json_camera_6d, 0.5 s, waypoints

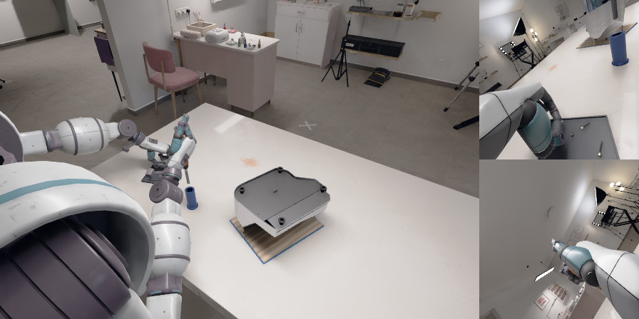R -242 -118 992, -47 -75 46, 87 -48 10, 0, tips 84 118 98, 32 62 95, 7 61 90. L -360 33 1340, 11 79 60, -97 22 -11, 0, tips 24 -49 133, 28 -65 135, 9 -55 84. Base. Camera 884, -1 -78 -63
{"right": {"position": [-0.242, -0.118, 0.992], "rotation": [-0.146, -0.450, -0.881, 0.870, -0.482, 0.102], "gripper": 0.000, "thumb": [0.084, 0.118, 0.098], "index": [0.032, 0.062, 0.095], "middle": [0.007, 0.061, 0.090]}, "left": {"position": [-0.360, 0.033, 1.340], "rotation": [0.224, 0.568, -0.792, -0.968, 0.224, -0.113], "gripper": 0.000, "thumb": [0.024, -0.049, 0.133], "index": [0.028, -0.065, 0.135], "middle": [0.009, -0.055, 0.084]}, "base": [0.000, 0.000, 0.000]}

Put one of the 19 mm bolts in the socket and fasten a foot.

{"right": {"position": [-0.242, -0.118, 0.992], "rotation": [-0.149, -0.455, -0.878, 0.869, -0.484, 0.103], "gripper": 0.000, "thumb": [0.083, 0.118, 0.099], "index": [0.032, 0.062, 0.092], "middle": [0.007, 0.061, 0.086]}, "left": {"position": [-0.361, 0.031, 1.338], "rotation": [0.224, 0.568, -0.792, -0.968, 0.224, -0.113], "gripper": 0.000, "thumb": [0.026, -0.052, 0.132], "index": [0.029, -0.062, 0.134], "middle": [0.009, -0.055, 0.084]}, "base": [0.000, 0.000, 0.000]}
